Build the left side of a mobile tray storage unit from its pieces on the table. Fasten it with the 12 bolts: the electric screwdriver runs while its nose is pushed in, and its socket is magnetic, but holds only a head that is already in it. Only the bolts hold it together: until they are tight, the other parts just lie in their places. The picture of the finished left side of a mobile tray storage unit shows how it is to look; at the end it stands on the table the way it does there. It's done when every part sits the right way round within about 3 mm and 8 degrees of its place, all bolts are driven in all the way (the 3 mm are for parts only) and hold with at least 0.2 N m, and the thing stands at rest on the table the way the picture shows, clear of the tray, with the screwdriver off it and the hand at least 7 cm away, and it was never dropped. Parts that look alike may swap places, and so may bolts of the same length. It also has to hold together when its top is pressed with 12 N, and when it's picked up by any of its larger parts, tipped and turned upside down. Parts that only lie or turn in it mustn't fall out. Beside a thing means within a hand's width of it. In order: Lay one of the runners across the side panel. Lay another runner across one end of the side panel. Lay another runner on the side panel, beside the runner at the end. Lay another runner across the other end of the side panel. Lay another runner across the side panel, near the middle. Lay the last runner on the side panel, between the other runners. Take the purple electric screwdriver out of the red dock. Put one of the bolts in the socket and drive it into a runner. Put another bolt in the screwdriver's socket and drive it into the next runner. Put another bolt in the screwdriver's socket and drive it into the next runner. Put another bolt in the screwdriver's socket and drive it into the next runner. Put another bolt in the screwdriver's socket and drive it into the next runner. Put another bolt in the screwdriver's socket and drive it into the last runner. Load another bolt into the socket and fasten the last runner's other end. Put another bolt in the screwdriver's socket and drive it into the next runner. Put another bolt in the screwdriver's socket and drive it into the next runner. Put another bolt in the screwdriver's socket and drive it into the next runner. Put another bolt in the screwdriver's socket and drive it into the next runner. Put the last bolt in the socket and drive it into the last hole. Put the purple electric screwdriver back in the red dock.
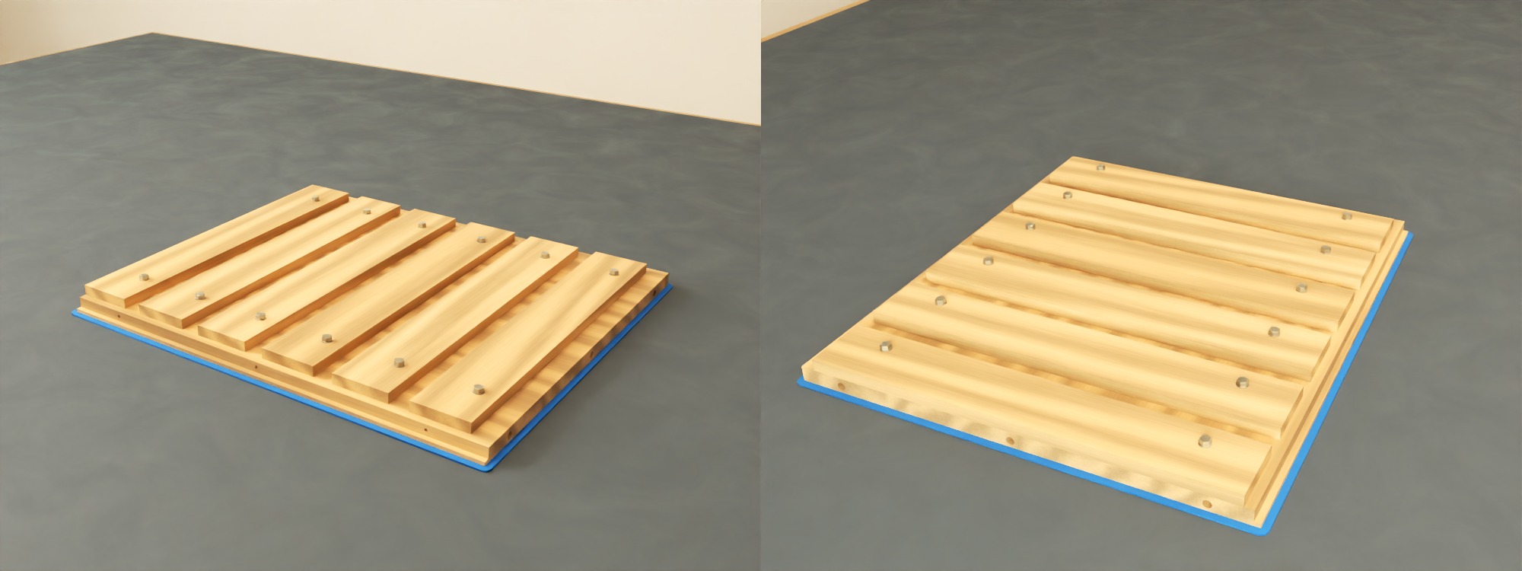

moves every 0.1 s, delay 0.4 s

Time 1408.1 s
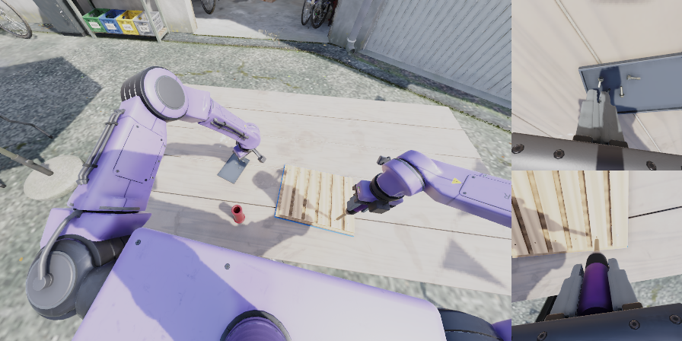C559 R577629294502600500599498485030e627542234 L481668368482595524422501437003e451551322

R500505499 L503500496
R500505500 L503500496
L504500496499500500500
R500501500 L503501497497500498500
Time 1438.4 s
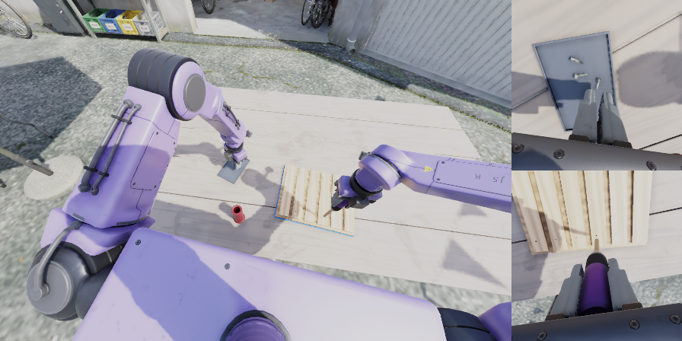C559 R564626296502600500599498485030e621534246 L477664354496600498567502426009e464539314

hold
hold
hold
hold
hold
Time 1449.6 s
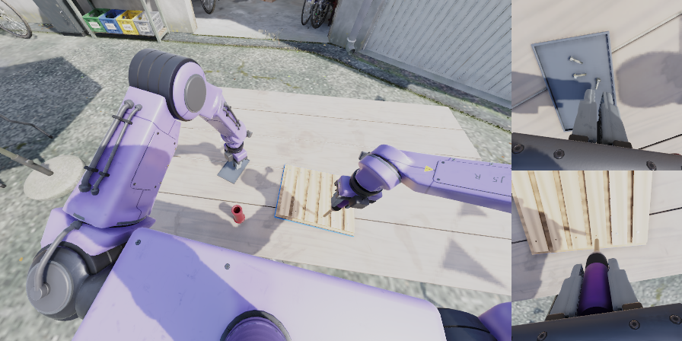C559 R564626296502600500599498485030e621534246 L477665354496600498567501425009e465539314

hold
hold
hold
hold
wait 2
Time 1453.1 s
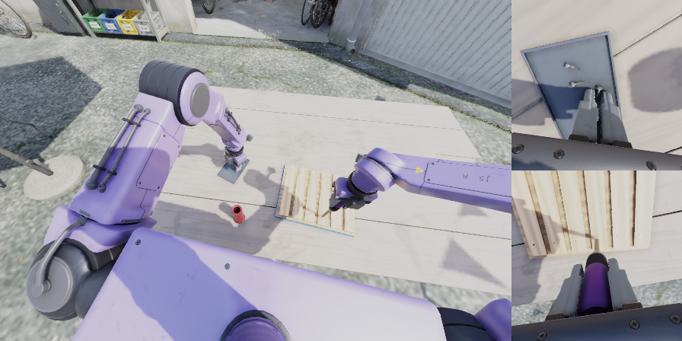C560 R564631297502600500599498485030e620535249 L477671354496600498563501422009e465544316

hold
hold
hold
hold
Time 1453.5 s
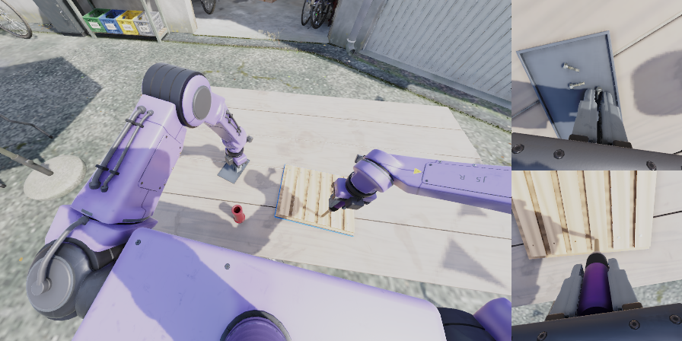C559 R564632297502600500599498485030e620536250 L477672354496600498563501422009e465545317

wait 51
L500501500500500500492
R500500500
hold
R500502500
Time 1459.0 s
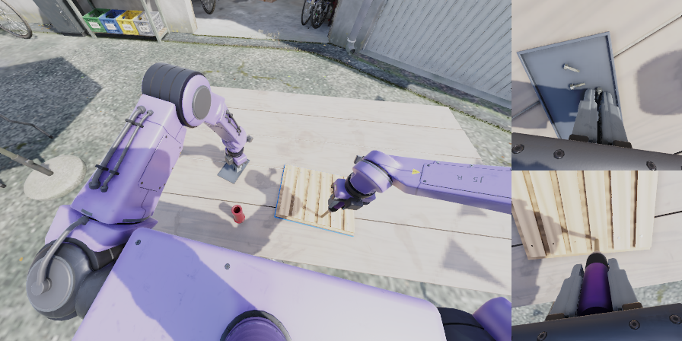C559 R564632297502600500599498485030e620536250 L477672354496600499563501422008e465545317

R500503500
R500505500
R500506500
R500506500 L500495499
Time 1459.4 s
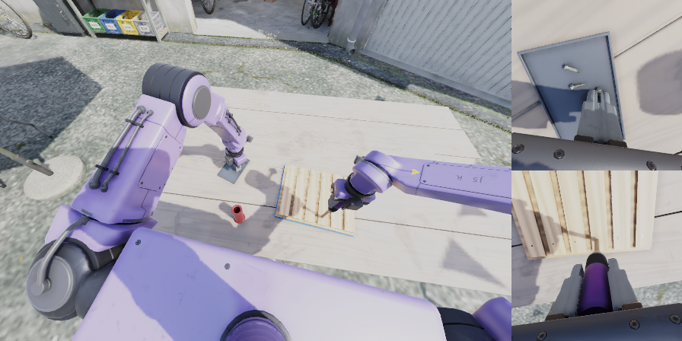C559 R564633297502600500599498485030e620536250 L477672354496600499563502422002e465545317

L501485499500501500500
L507470500503505495500
L515456500508511489500
R501504499 L522446498511517483500
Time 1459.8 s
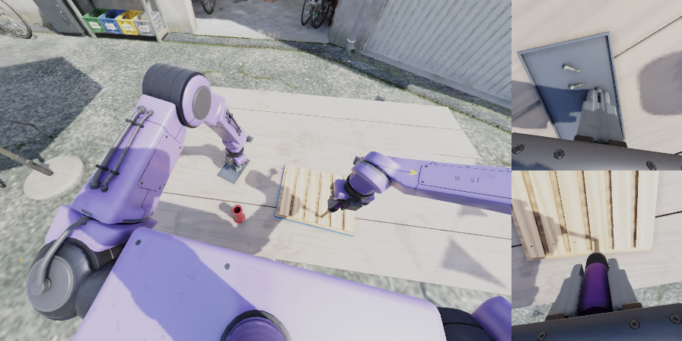C559 R564634297502600500599498485030e620536251 L477672354496600499563501422002e465545317

L527441496513521478500
L530440495512523475500
L531440494511524474500
L531444494509524473500e410495493
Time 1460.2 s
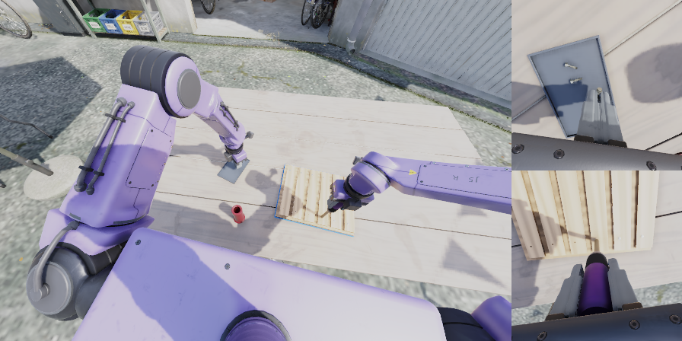C559 R564634297502600500599498485030e620536251 L481660354506600506555502417002e460533313

L531450493507524472500
R500504500 L531462491505525470500
L531475490503525469500
L530491489501525469500
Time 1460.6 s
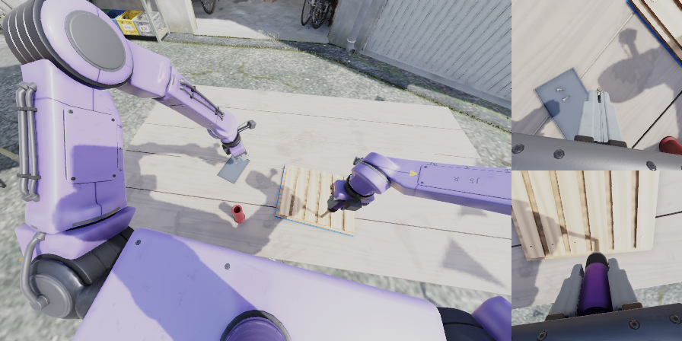C559 R564634297502600501599498485030e621537250 L490640352536592513531502405002e436522309

L529505489499525469500
R501504500 L528520489497525469500
L526534488495525468500
L525543487493525468500
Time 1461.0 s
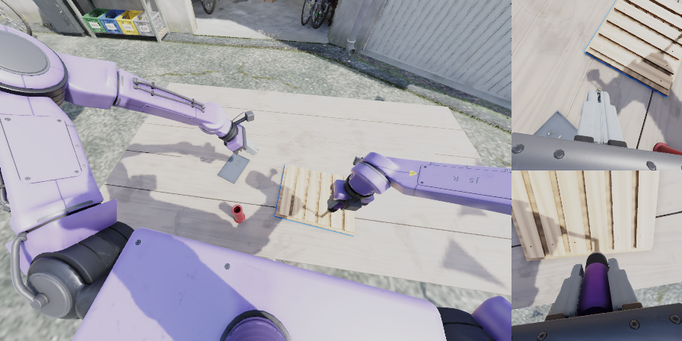C559 R564634297502600501599498485030e621536251 L501629348567574502503500400002e410537311

R501504500 L524548486490524469500
L522546486489522472500
L519541488489519476500
R501504500 L515531490492514482500
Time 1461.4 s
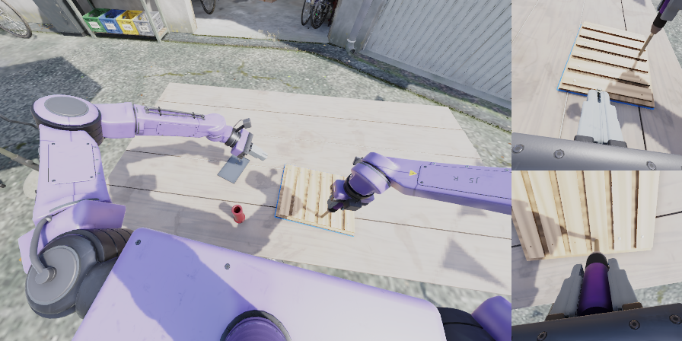C559 R564634297502600501599498485030e621536251 L510638344585547476473500404002e406568317

L511521493494510488500
R500504500 L506512496
R500504500 L503506498498503498500
hold
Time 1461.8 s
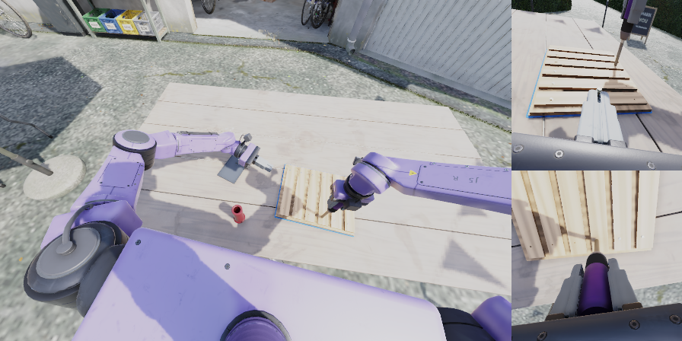C559 R564634297502600500599498485030e620537250 L516651340586517452451500413002e423592319

hold
L500500500500500500500
R501504500
hold
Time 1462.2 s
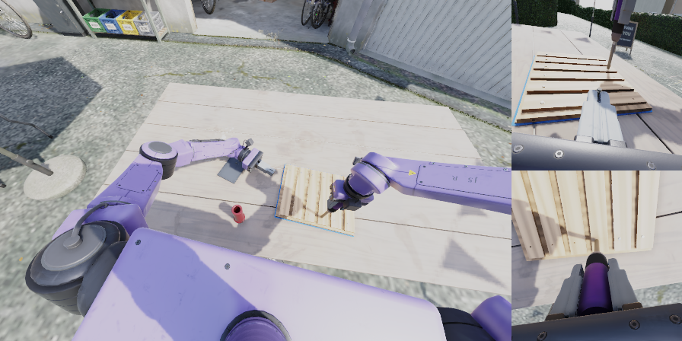C559 R564634297502600500599498485030e620537251 L517655339584511447447500415002e430598318

R500504500
R500504500
hold
hold
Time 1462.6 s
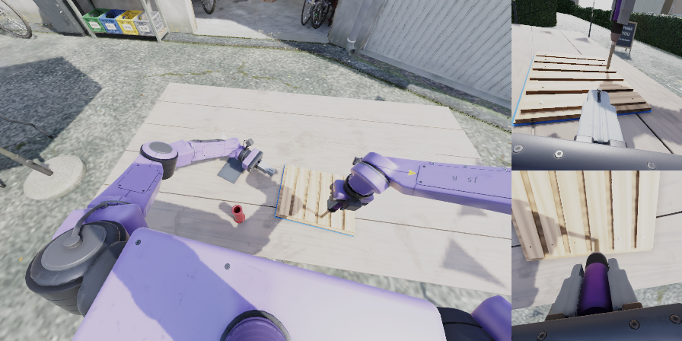C559 R564634297502600500599498485030e620537251 L517654339584511447447500415002e430598318

R501505500
hold
hold
L501501501
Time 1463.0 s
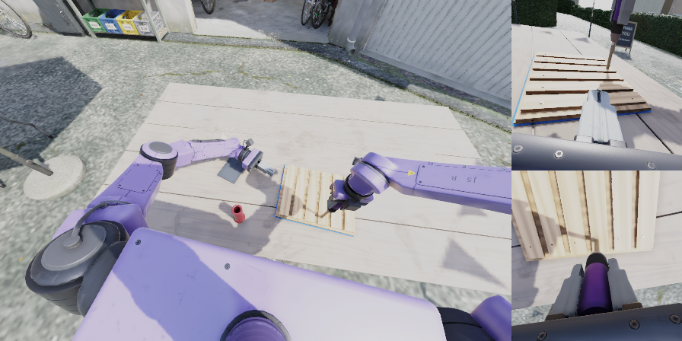C559 R564634297502600500599498485030e620537251 L517654339584511447447500415002e430598318

hold
hold
hold
hold
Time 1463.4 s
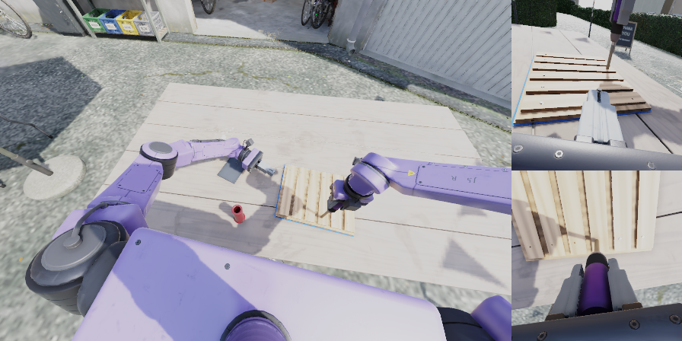C559 R564635297502600500599498485030e620537251 L517654339584511447447500415002e430598318

hold
R500504500
hold
hold
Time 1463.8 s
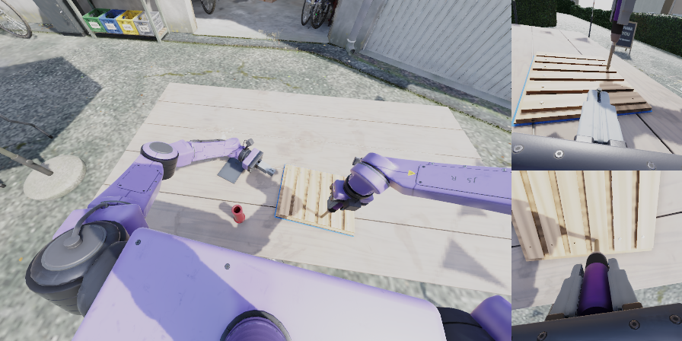C559 R564635297502600500599498485030e620537251 L517655339584511447447500415002e430598318

hold
hold
hold
hold
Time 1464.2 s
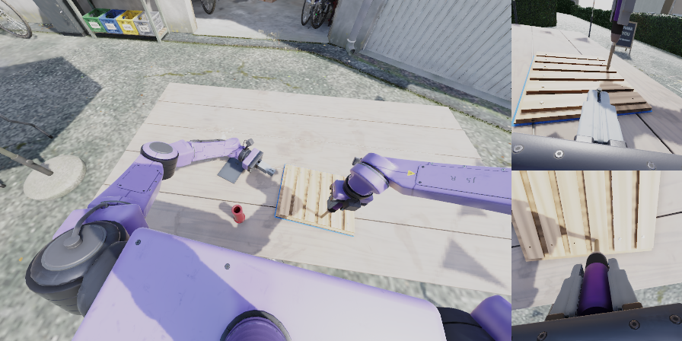C559 R564635297502600500599498485030e620537251 L517655339584511447447500415002e430598318

hold
hold
hold
hold
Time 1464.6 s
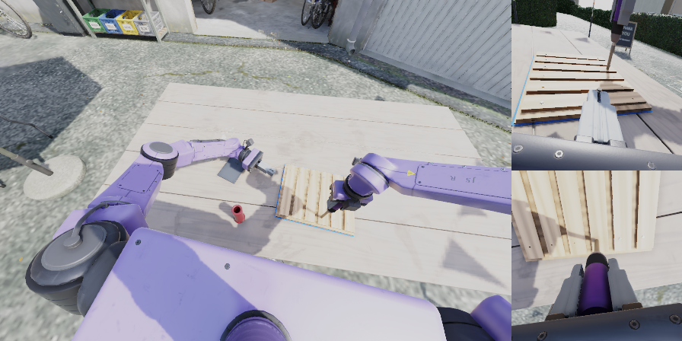C559 R564635297502600500599498485030e620537251 L517655339584511447447500415002e430598318

hold
hold
hold
hold
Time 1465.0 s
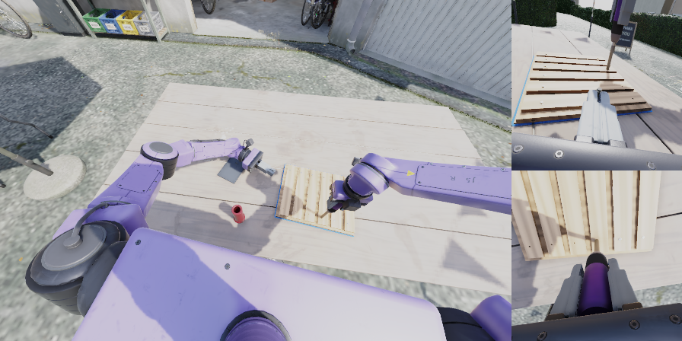C559 R564635297502600500599498485030e620537251 L517655339584511447447500415002e430598318

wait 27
R501502500
R500500500
R500497499
R499493500
R496484503
R490475509
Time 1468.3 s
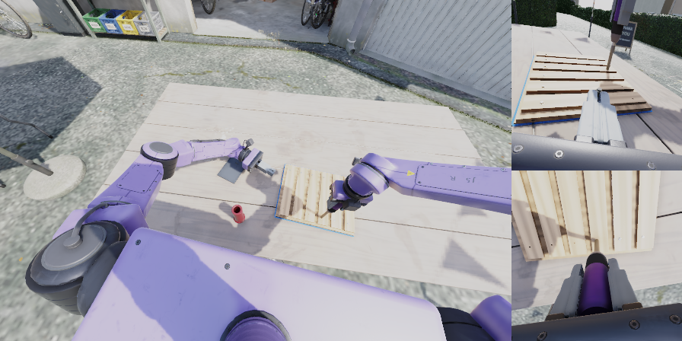C559 R564635297502600500599498485030e620537251 L517655339584511447447500415002e430598318

R477471520
R465474530
R456479538
R453480541
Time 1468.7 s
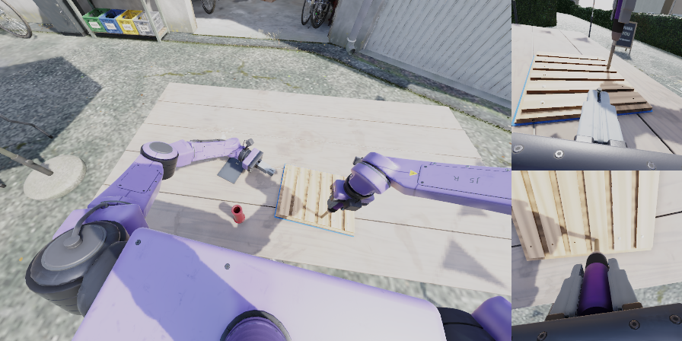C560 R563632297502600500599498485030e619535250 L517655339584511447447500415002e429598317

R452480541
R453479540
R453479541e458494535
R453480541
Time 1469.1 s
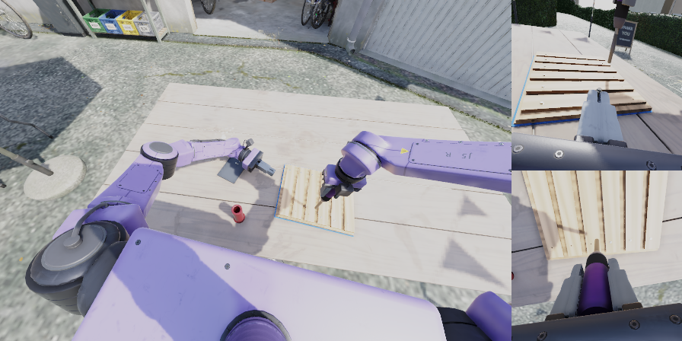C559 R553623307503600500599497485030e610531262 L517655339584511447447500415002e430598318

R452480542
R453481540
R458482536
R466485530
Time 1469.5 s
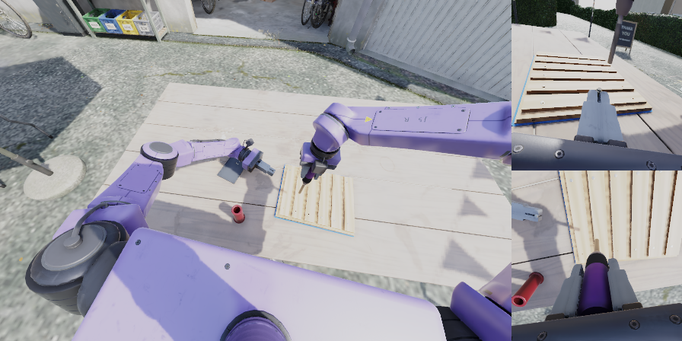C559 R537617321503600500599497485030e596529274 L517655339584511447447500415002e430598318

R476489522
R484492515
R492495508
R497497504
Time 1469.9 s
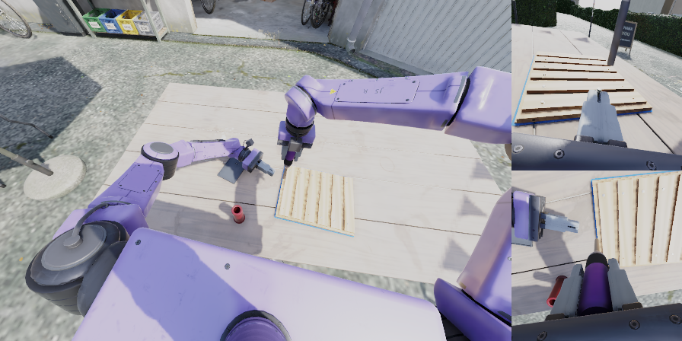C560 R522611334503600500599497485030e582530283 L517655339584511447447500415002e430598317

hold
hold
hold
hold
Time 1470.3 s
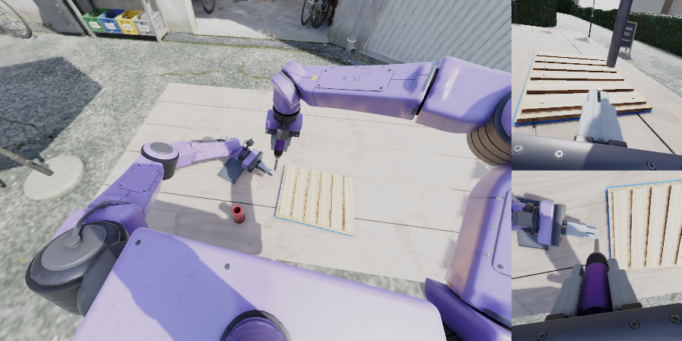C560 R517609339502600500599498485030e578531285 L517655339584511447447500415002e430598317

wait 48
R500500500
R500502500
R500507501
R501512502
R501516503
R500515503
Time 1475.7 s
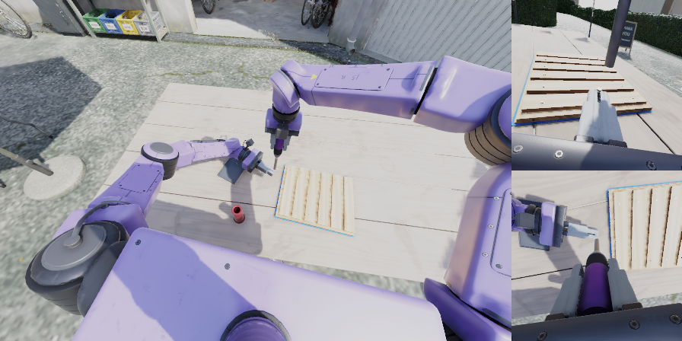C559 R517609339502600500599498485030e577531285 L517655339584511447447500415002e430598318

R500513503
R500510501
R500508500 L500499499
R500506500
